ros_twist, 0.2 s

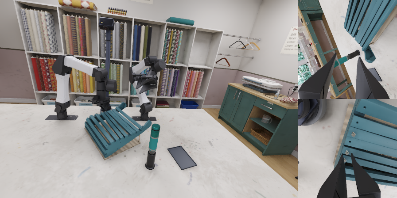R 133 11 119, 10 -2 -100, 50 87 3, 16. L 193 223 288, 68 -40 -62, -38 53 -76, 44. Camera 990 135 556, -91 18 -37, 15 98 11

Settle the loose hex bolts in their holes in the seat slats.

right_twist: {linear: {x: 0.000, y: 0.001, z: -0.037}, angular: {x: -0.12, y: 0.04, z: 0.00}}
right_gripper: {position: 0.016}
left_twist: {linear: {x: 0.000, y: 0.000, z: 0.000}, angular: {x: 0.00, y: 0.00, z: 0.00}}
left_gripper: {position: 0.044}
